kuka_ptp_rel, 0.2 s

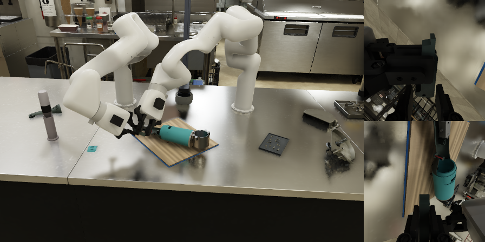R joints 47 56 -68 97 78 113 98, 540 -178 115, -35 68 -64, -56 40 73, 12. L joints 24 32 25 105 -98 31 -15, 553 -131 133, 73 -21 -65, -36 69 -63, 31. Camera 1468 48 674, -88 -3 -48, -5 100 3

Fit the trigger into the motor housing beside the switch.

R: GRIP(0.0)
L: GRIP(0.0)
